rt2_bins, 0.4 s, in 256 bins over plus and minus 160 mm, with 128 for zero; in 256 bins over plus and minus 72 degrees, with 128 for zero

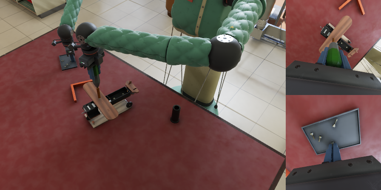R 607 -567 15, 0 0 -100, -54 -84 0, 3. L 778 -106 295, 0 1 -100, -98 -21 0, 33. Camera 1254 583 1057, -51 -44 -74, -65 76 0

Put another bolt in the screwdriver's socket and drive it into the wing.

0 128 128 132 128 128 128 255 128 128 126 128 128 128 208
